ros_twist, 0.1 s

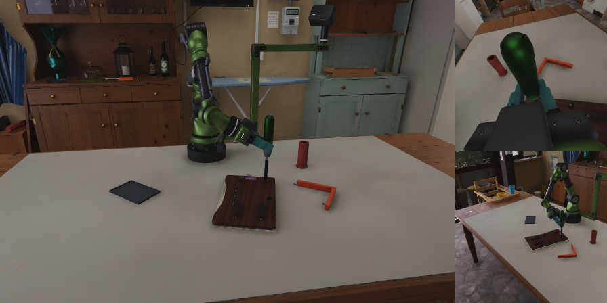R 323 179 155, 2 86 -50, 100 -2 0, 33. Camera 1257 -93 507, -92 14 -36, 15 99 0

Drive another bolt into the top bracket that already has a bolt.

twist: {linear: {x: 0.000, y: 0.000, z: -0.020}, angular: {x: 0.00, y: 0.00, z: 0.00}}
gripper: {position: 0.000}
